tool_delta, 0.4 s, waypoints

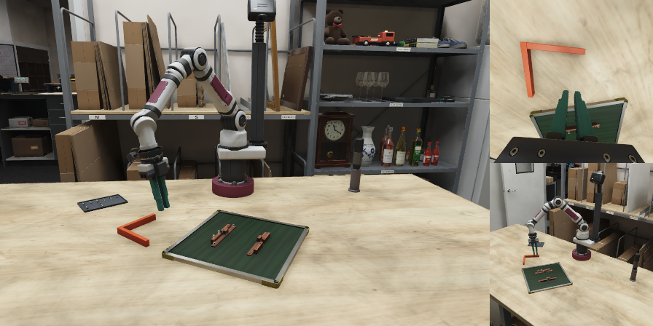R -236 375 915, 18 98 -1, 58 -10 81, 11. Camera 1212, 0 25 97, 100 -2 0

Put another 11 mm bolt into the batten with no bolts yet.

R658515479497554525500
